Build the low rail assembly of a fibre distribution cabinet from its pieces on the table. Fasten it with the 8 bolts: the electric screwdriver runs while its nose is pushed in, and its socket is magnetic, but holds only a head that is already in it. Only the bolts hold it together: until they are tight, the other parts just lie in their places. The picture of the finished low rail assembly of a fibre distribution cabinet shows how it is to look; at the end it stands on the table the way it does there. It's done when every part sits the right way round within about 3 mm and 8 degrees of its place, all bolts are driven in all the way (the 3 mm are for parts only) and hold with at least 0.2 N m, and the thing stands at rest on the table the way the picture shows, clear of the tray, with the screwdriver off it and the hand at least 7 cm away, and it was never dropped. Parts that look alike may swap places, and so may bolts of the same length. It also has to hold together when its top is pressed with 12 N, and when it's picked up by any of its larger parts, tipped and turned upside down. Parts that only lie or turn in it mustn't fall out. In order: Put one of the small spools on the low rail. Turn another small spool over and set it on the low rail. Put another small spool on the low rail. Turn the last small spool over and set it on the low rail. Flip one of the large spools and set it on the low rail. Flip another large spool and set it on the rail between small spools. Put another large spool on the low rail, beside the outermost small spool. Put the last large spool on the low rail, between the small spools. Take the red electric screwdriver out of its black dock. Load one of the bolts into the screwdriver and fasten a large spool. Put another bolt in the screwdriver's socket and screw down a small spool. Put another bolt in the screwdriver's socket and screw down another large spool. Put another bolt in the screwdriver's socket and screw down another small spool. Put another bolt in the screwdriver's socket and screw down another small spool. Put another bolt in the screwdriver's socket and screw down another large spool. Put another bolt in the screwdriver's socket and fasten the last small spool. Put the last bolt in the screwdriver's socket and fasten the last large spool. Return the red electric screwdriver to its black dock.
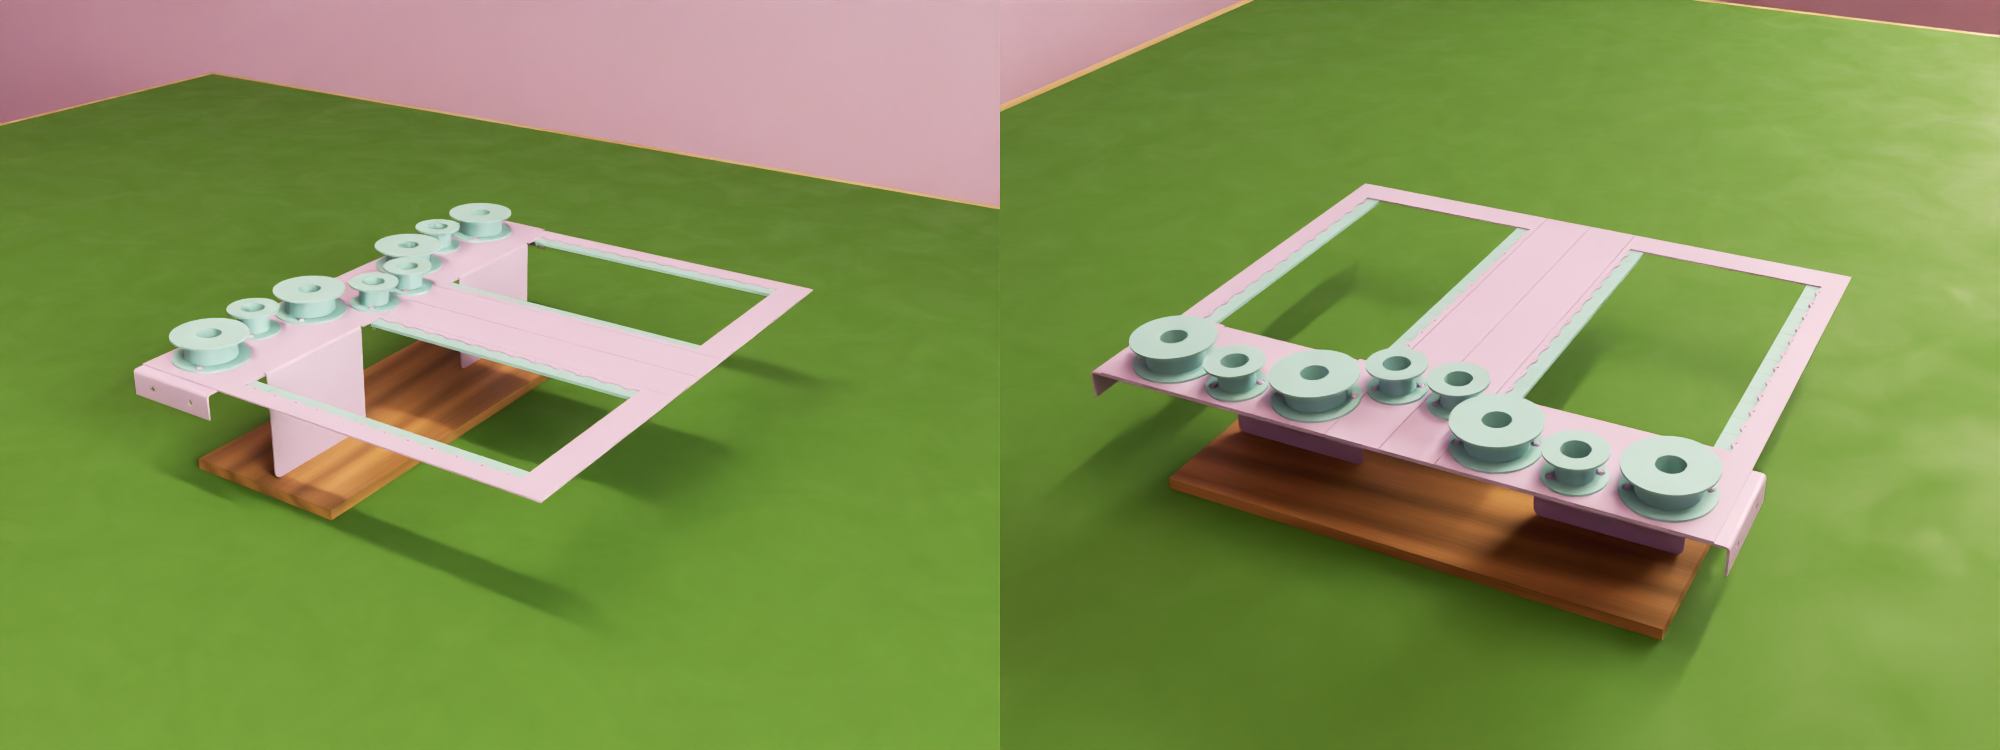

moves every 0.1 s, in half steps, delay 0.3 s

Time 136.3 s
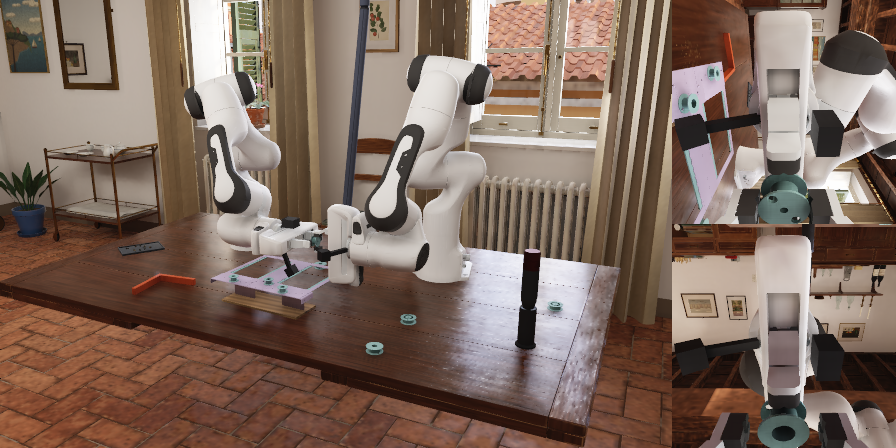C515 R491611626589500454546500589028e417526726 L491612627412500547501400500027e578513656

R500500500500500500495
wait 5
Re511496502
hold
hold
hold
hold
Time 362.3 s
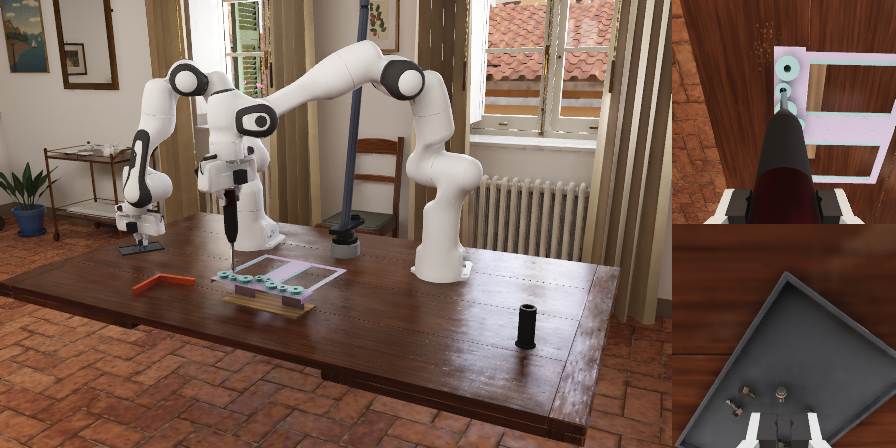C515 R329660781500600500589500454007e382513769 L433592651500600500551500586037e546512681

hold
hold
hold
hold
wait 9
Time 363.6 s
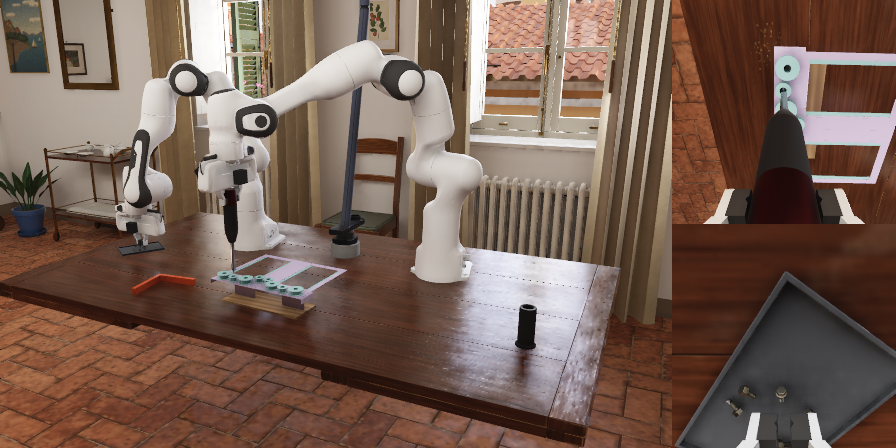C515 R329660781500600500589500454007e382513769 L433592651500600500551500586037e546512681

hold
hold
hold
hold
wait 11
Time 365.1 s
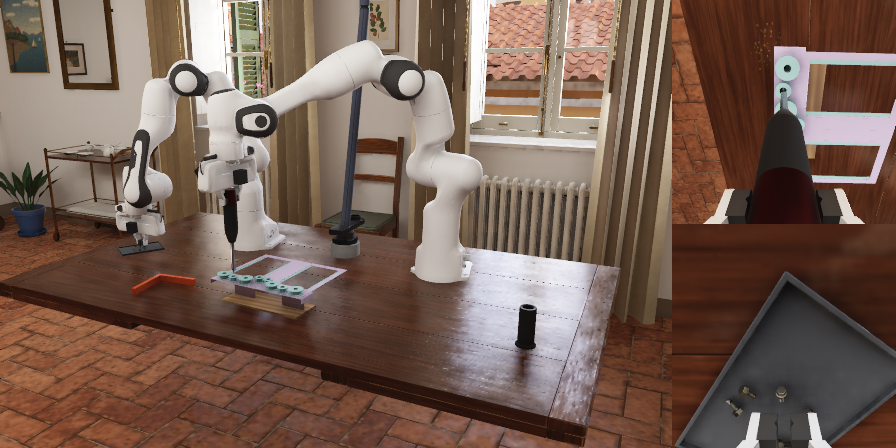C515 R329660781500600500589500454007e382513769 L433592651500600500551500586037e546512681

hold
hold
hold
hold
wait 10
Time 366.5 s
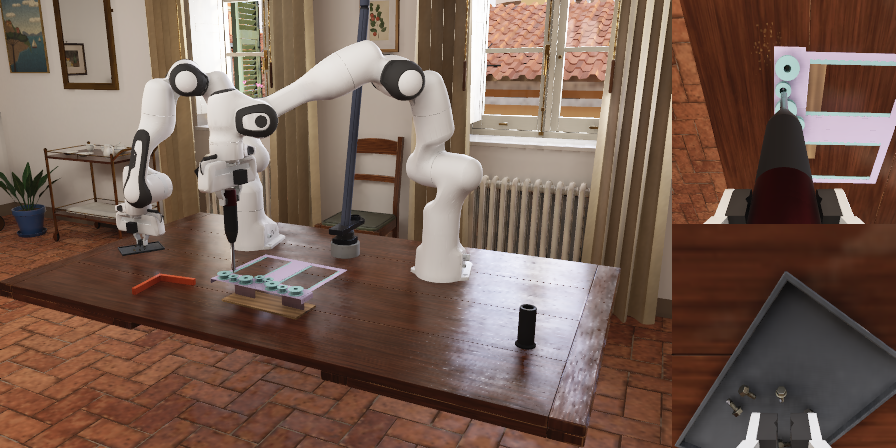C515 R329660781500600500589500454007e382513769 L433592651500600500551500586037e546512681

hold
hold
hold
hold
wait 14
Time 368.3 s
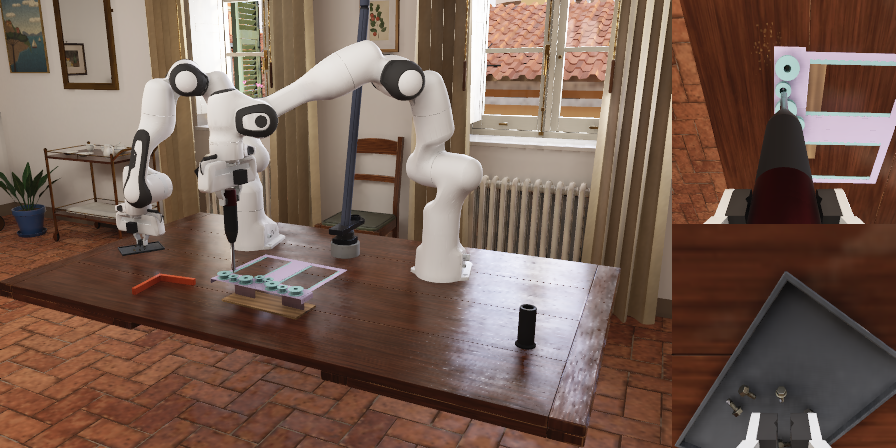C515 R329660781500600500589500454007e382513769 L433592651500600500551500586037e546512681

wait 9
R498502501500500500493
R497502499 L498500501
R496502498 L497502499
L497506499
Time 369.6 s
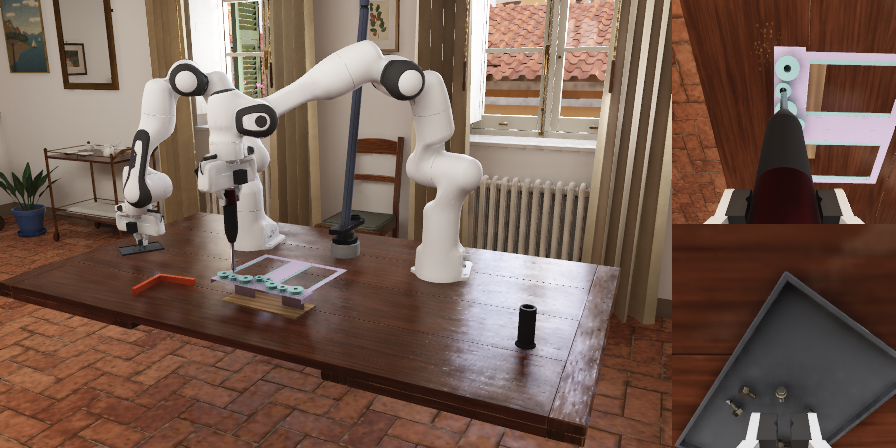C515 R329660781500600500589500454007e382513769 L433592651500600500551500586037e546512681

R499502498 L499506498
R499504498 L500510500
R499506498 L500510500
R501508502 L500512500
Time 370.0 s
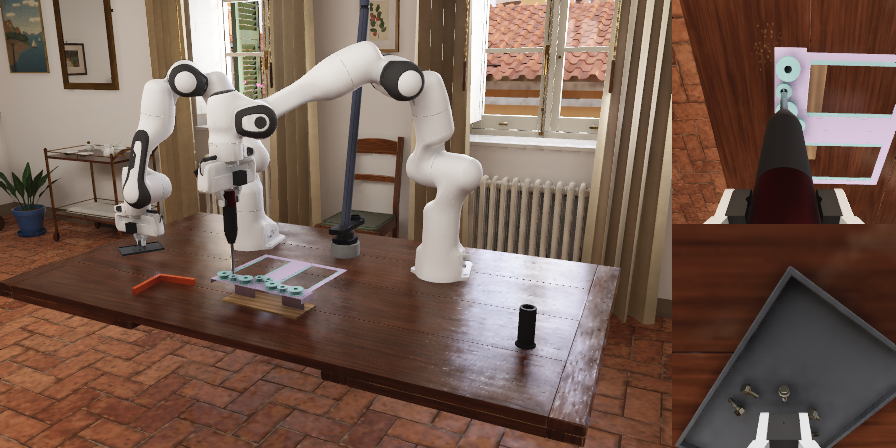C515 R328661780500600500589500454000e382514769 L433593651500600500550500586037e545512680

R502506506 L500510500
R505504511 L500508500
R506500513 L500504500
R507500514
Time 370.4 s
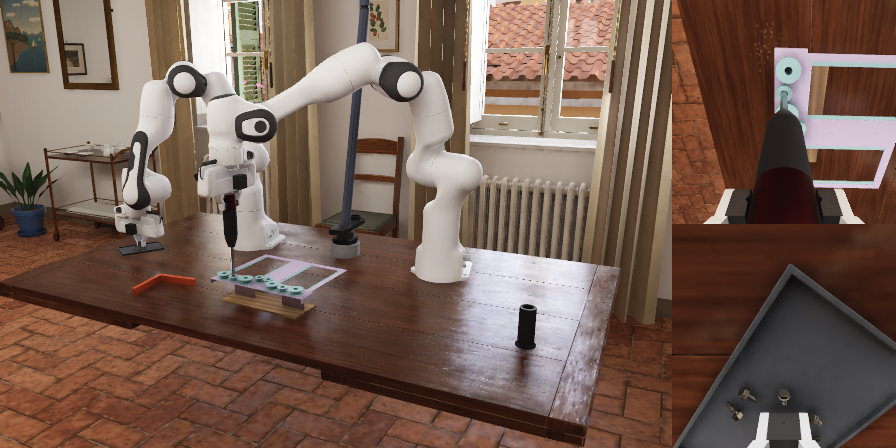C515 R328662780500600500589500454000e380515769 L433596651500600500551500586037e545513680

R506500513
R507500514
R507500514
R509500513
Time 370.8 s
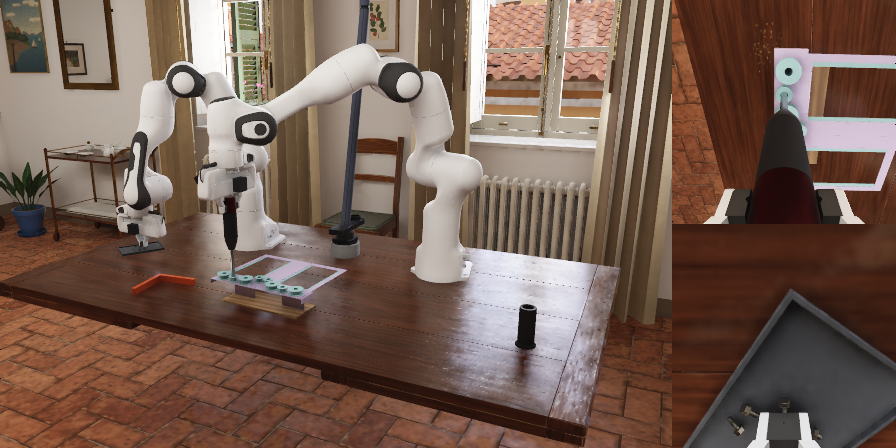C515 R329662783500600500589500454000e380514771 L433597651500600500551500586037e545513680

R508500512
R504500509
R502500506
R502498503
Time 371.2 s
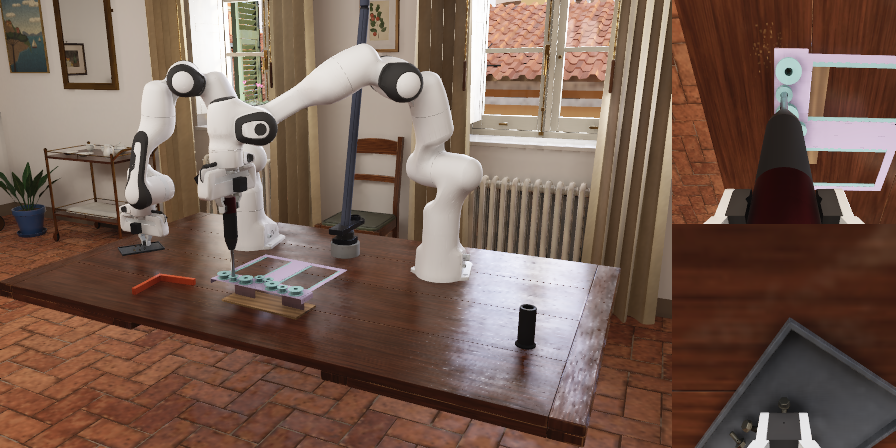C515 R331662786500600500589500454000e380514773 L433597651500600500551500586037e545513680

R501496502500500500514
R499494498500500500509
R499494498
R499494498
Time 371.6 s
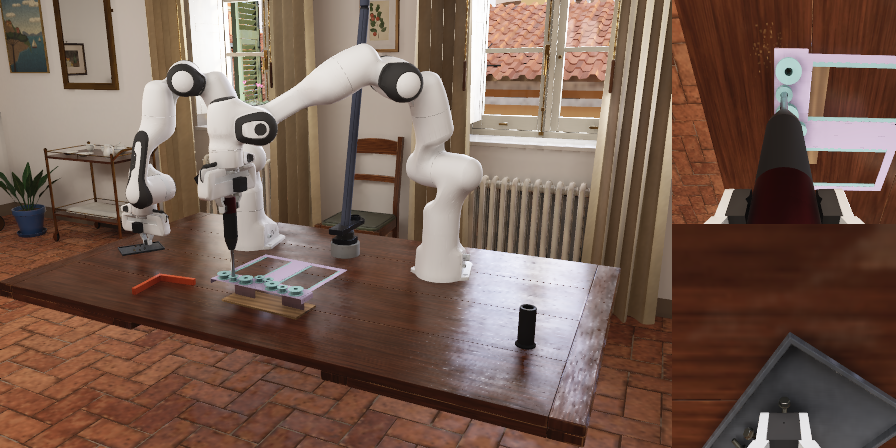C515 R332662787500600500589500454000e380513773 L433597651500600500551500586037e545513680

hold
R499498498
hold
hold
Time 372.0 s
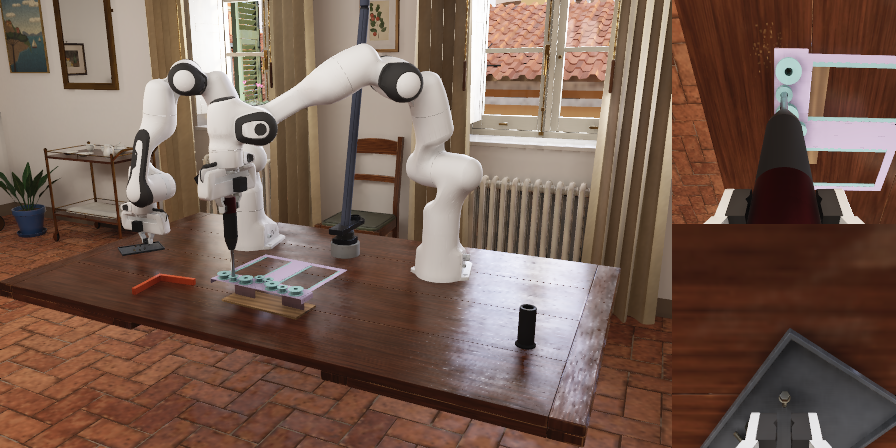C515 R331661787500600500589500454008e382513773 L433597651500600500551500586037e545513680

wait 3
Re499494542
hold
L501500502
R499498498
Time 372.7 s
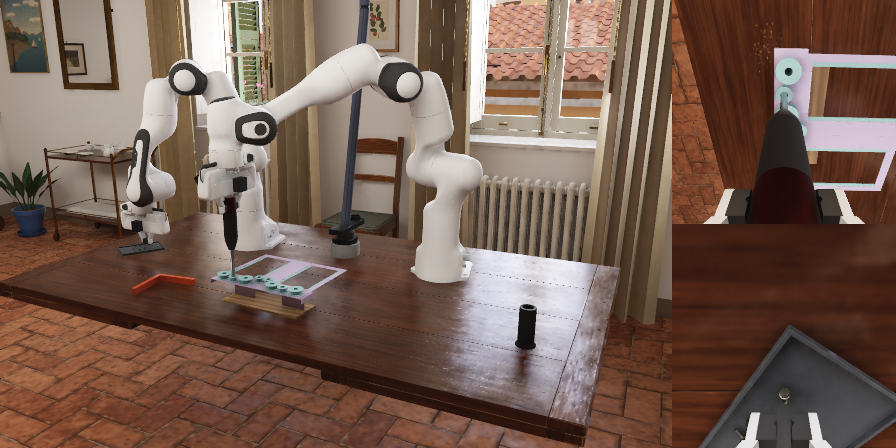C515 R331661787500600500589500454008e381512776 L433597651500600500551500586037e544513680

R501500502 L500498500
hold
R500500500 L501496497
hold
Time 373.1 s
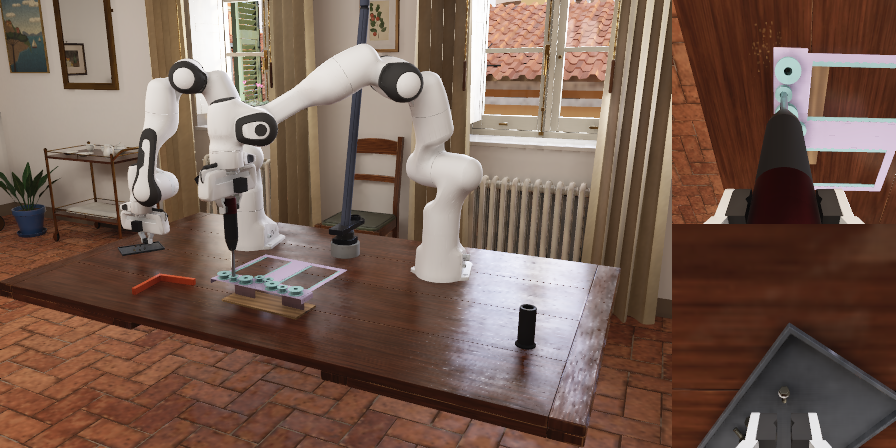C515 R331661787500600500589500454008e382512778 L433597651500600500551500586037e545513680

hold
hold
hold
hold
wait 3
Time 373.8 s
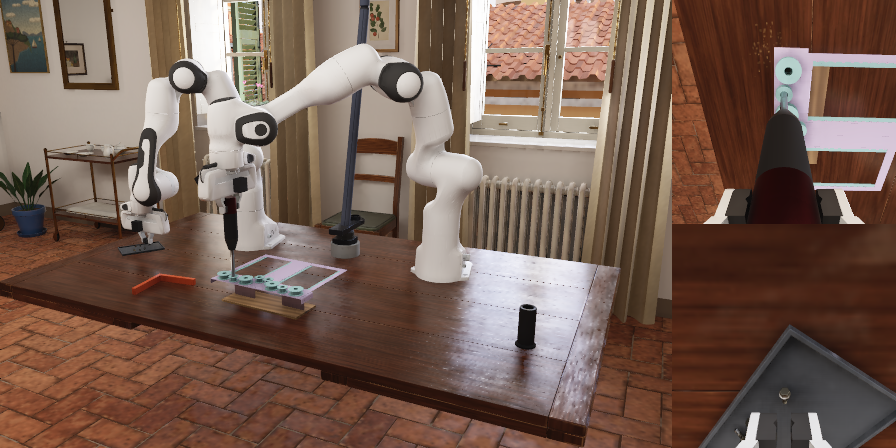C515 R331661787500600500589500454008e382512778 L433597651500600500551500586037e545513680

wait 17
R500502500 L498494501
hold
R500504500 L500494500
R500506500
R501510502
R501510502
R500508500 L500500500
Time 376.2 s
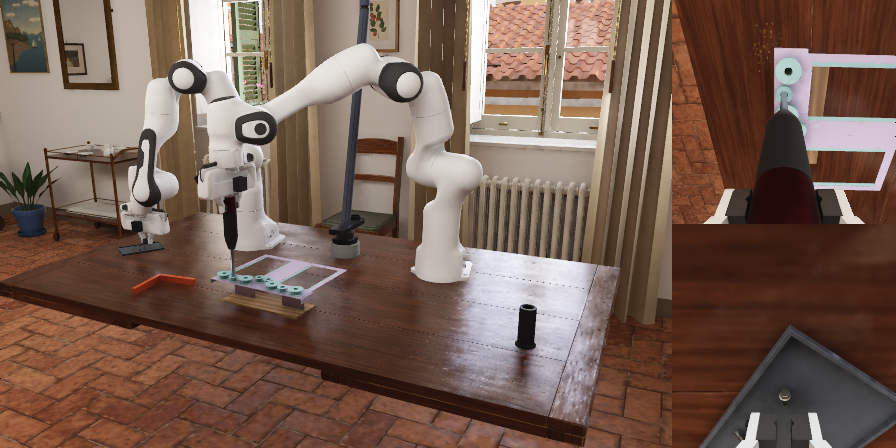C515 R331662787500600500589500454008e381513778 L433596651500600500551500586037e545513680

R499504498 L500502500
hold
hold
hold
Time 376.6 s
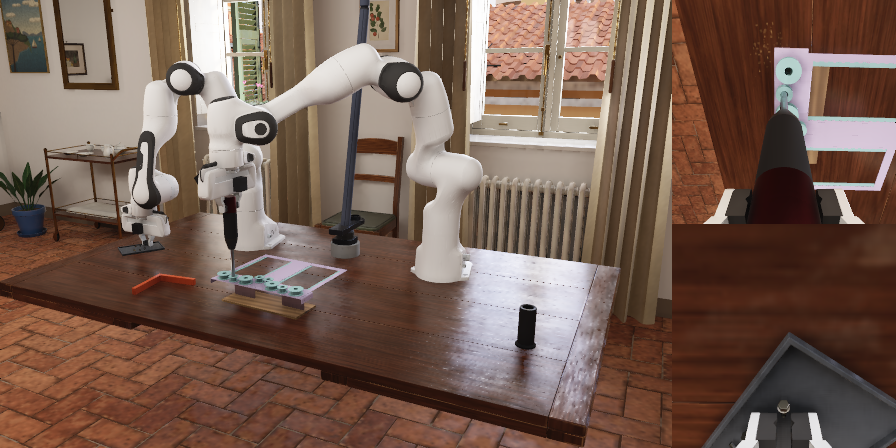C515 R331663787500600500589500454008e379514779 L433597651500600500550500586037e545513680

hold
Re498500511
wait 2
R500500500
hold
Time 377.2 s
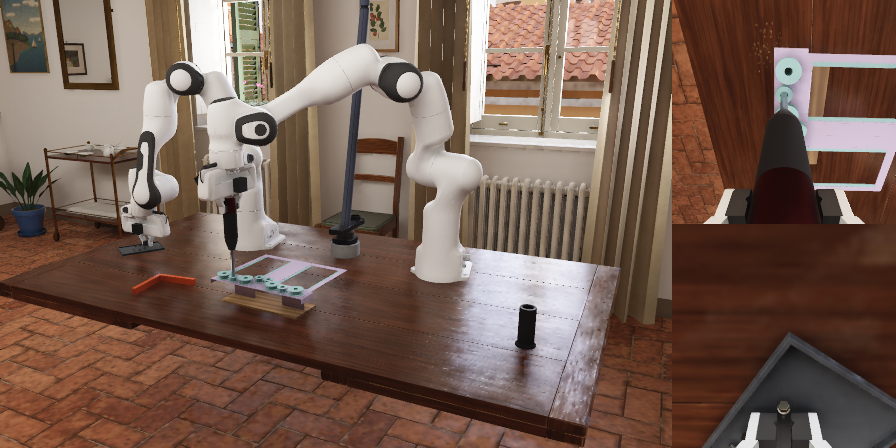C515 R331663787500600500589500454008e379514780 L433597651500600500551500586037e545513680

hold
hold
hold
hold
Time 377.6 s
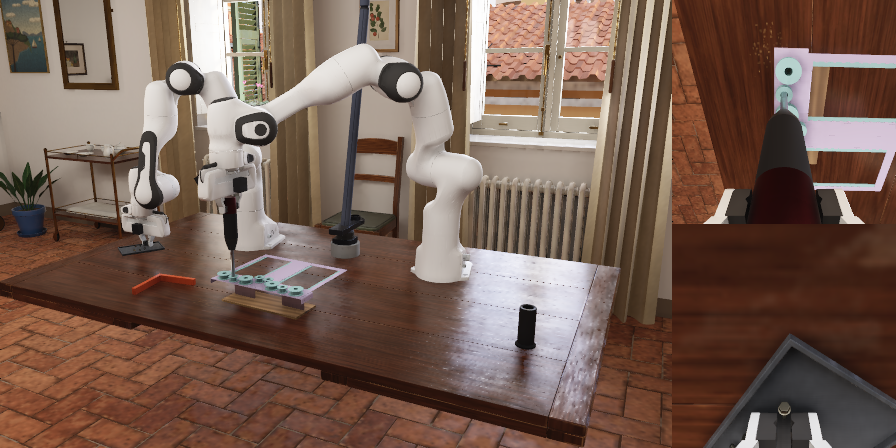C515 R331663787500600500589500454008e379514780 L433597651500600500551500586037e545513680

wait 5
R500500500500500500492 L500500500
L500502500
L500504500
L500504500
hold
L500502500
hold
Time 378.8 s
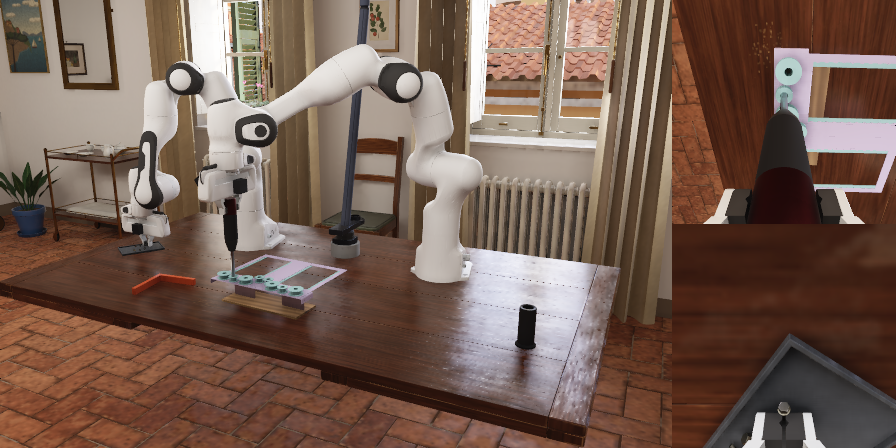C515 R331663787500600500589500454002e379514780 L433598651500600500550500586037e544513680

hold
hold
L500500500
L500498500
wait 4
Re499500513
hold
hold
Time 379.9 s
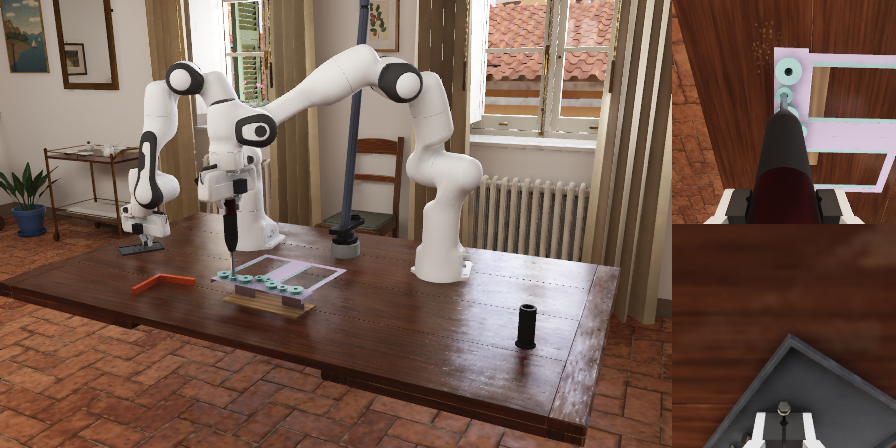C515 R331663787500600500589500454002e379514780 L433598651500600500551500586037e544513680

L500498500
R500500500
hold
hold
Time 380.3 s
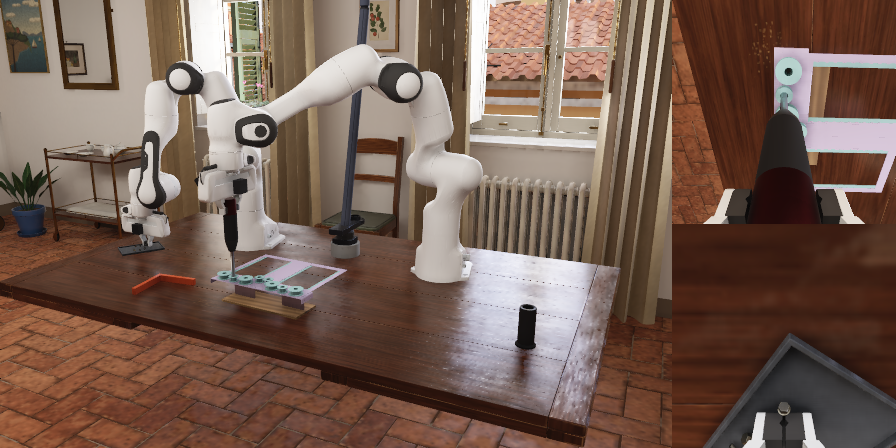C515 R331663787500600500589500454002e379514782 L433598651500600500551500586037e544513680

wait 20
R500498500 L500500500
R500494500 L500502500
R500490500 L500504500
R501486497499502498500 L500508500
R503478491498504497500 L500510500
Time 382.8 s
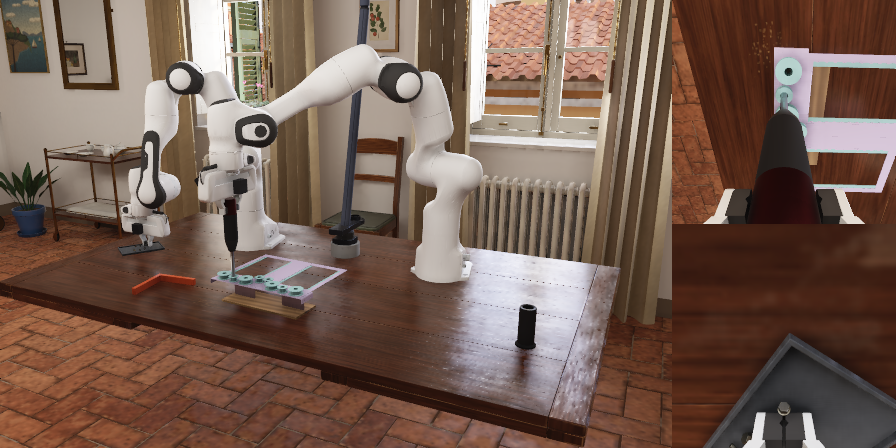C515 R331663787500600500589500454002e379513782 L433598651500600500551500586037e544513680

R507470478497508495500
R515466461496514491500 L501508502
R521468445493518486500
R528472430492522481500
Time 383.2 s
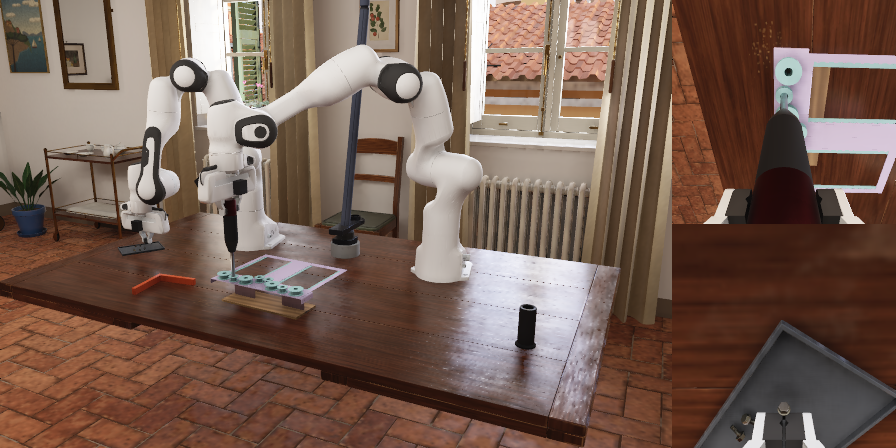C515 R332658784502600498587497451002e384510781 L433598651500600500550500586037e544513679

R533478420491526480500 L500506500
R537484415491528477500
R537488415493528476500
R538486414493528476500
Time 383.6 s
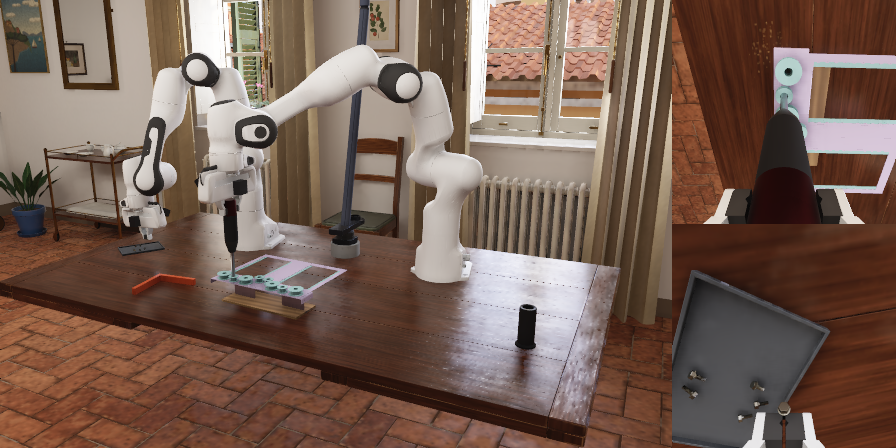C515 R339652768515598491574483435002e393506779 L433599651500600500551500586037e544513679

R541488414493528476500 L500508500
R544488415495528475500
R545488414496526473500
R547488413496526473500
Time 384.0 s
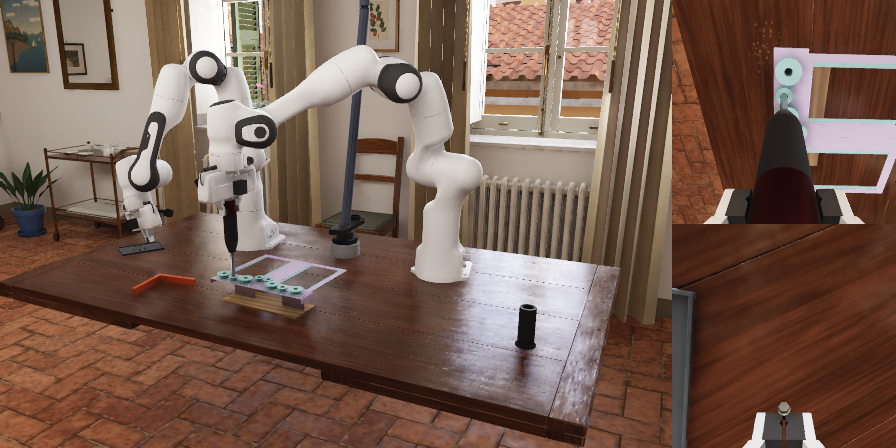C515 R346650752527595483557470424002e396505775 L433599651500600500550500586037e544513679

R550488413497526471500
R551488415497526471500
R551488415500526471500 L501508502
R554488415501524470500
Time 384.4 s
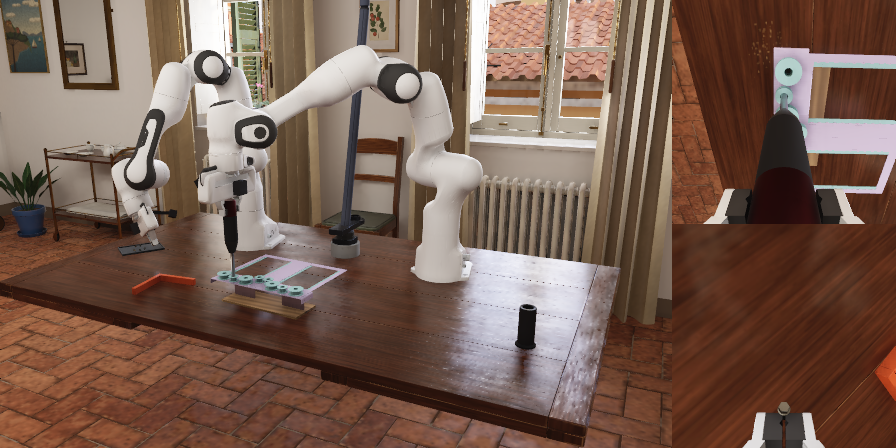C515 R358647732543586474530459414002e397505772 L433599651500600500550500586037e544513679

R555488417501524470500
R558488417501522470500
R559488419503522469500
R560488421505522468500
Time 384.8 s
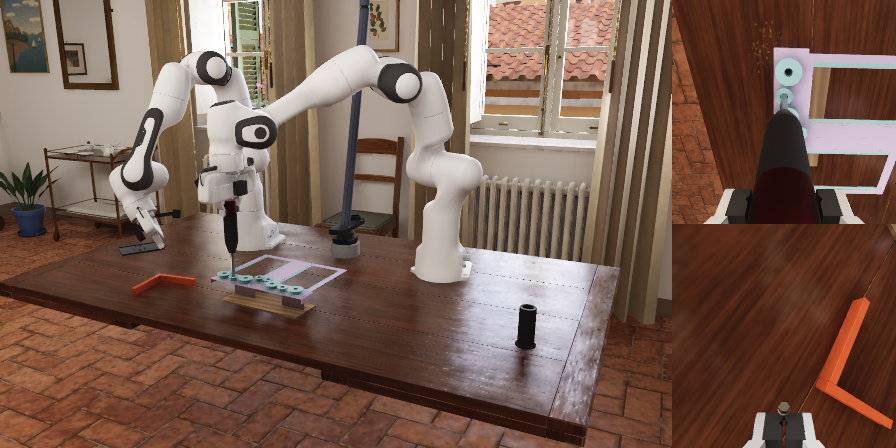C515 R368645716553578467508457410002e397506767 L433599651500600500550500586037e544513679

R562486420505520468500 L500508500
R565488422505518468500
R567488423505518468500
R568488425506518467500
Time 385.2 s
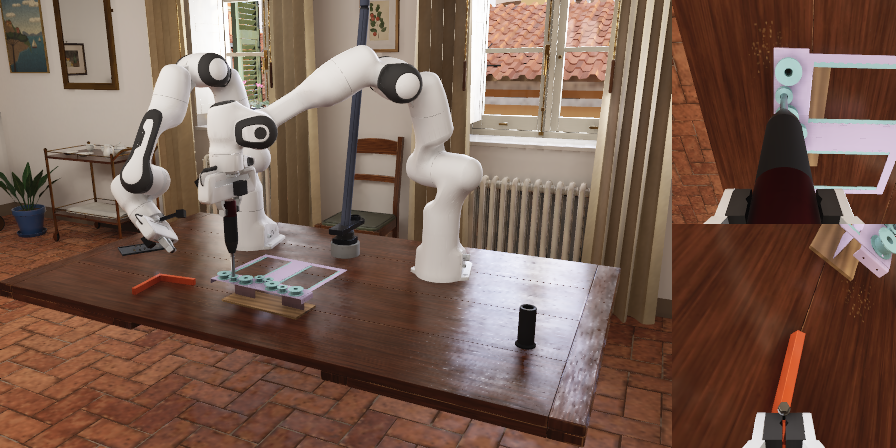C515 R382641697566564460482462409002e396508762 L433599651500600500550500586037e544513679

R566486426508518466500
R570488428508516466500
R570488428508514466500
R572488432509514467500
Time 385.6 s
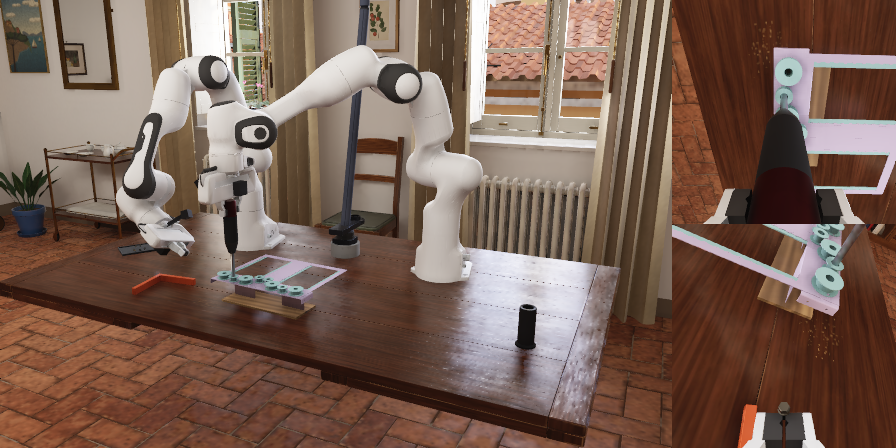C515 R395639683573552455464473411002e395511756 L433599651500600500550500586037e544513679

R570490436509512467500
R566494443507510471500
R557502452506508477500
R546508461504506485500
